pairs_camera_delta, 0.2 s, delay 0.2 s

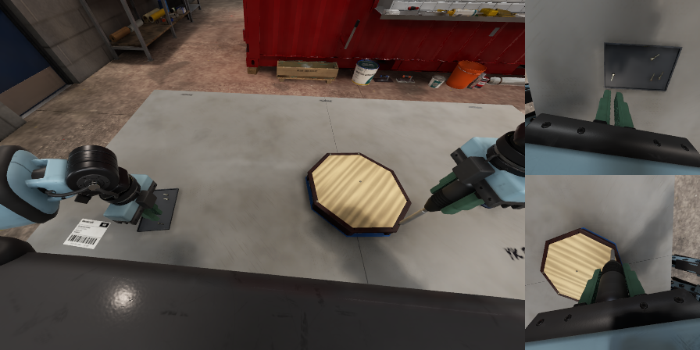R 380 50 364, 1 58 81, -8 81 -58, 36. L -304 112 496, 5 59 81, 10 -81 58, 8. Base. Head 5 54. Camera 539, 0 -59 -81

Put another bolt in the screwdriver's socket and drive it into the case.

R: position x=+2 y=+4 z=+3 rotation rx=+0.2 ry=+0.1 rz=+0.0 grip=-36 | L: position x=-8 y=+5 z=+3 rotation rx=-0.5 ry=-5.3 rz=-3.0 grip=+1 | base forward=+0 left=+0 turn_left=+0.0
